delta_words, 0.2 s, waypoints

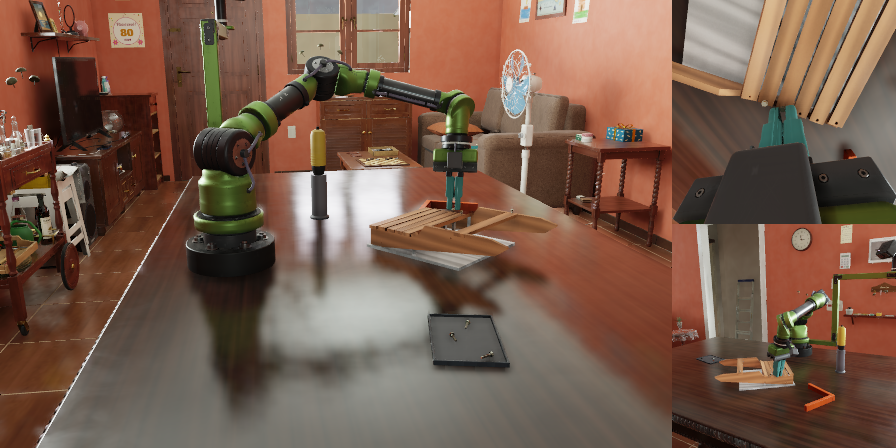R 259 319 1305, -5 97 -22, -97 1 24, 6. Camera 382, 0 27 96, 100 2 0

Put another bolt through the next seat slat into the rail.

R left 1 down 2 near 1 tipaway 0 close 6
